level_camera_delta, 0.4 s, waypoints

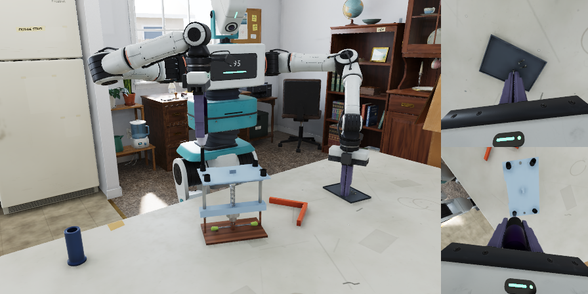R -59 235 922, 0 100 -1, -7 -1 -100, 37. L 447 527 1131, 0 100 0, 84 0 -54, 2. Base. Camera 542, -1 29 96, 100 2 0

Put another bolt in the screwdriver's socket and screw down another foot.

R500481501500500500490 L496471499499508503498 B500500500
